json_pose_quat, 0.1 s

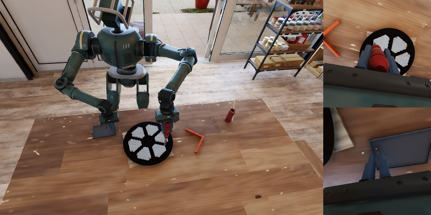R 466 -16 44, -1 3 -100, 27 -96 -3, 10. L 600 327 234, 25 6 -97, 25 -97 0, 30. Base. Camera 1100 282 983, -66 1 -75, -2 100 4
{"right": {"position": [0.466, -0.016, 0.044], "rotation": [0.013, -0.991, -0.134, 0.001], "gripper": 0.010}, "left": {"position": [0.600, 0.327, 0.234], "rotation": [0.015, -0.984, -0.124, -0.129], "gripper": 0.030}, "base": [0.000, 0.000, 0.000]}

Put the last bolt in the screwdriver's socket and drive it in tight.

{"right": {"position": [0.466, -0.017, 0.034], "rotation": [0.003, -0.993, -0.121, 0.000]}, "left": {"position": [0.600, 0.330, 0.226], "rotation": [0.019, -0.984, -0.119, -0.130], "gripper": 0.000}}
